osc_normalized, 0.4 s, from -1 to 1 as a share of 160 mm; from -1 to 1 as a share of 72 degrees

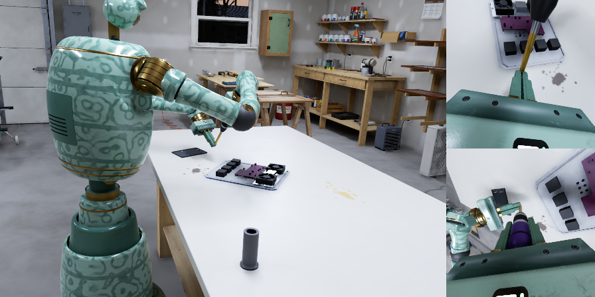R 506 -181 207, 4 51 -86, -7 -86 -51, 32. L 513 -96 86, -5 -73 -68, -100 7 0, 2. Base. Camera -716 -1223 557, 72 63 -28, 66 -75 4

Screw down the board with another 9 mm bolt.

[-0.001, -0.001, 0.004, 0.000, 0.000, 0.000, 1.00, 0.000, 0.000, 0.000, 0.000, 0.000, 0.000, 0.99, 0.000, 0.000, 0.000]
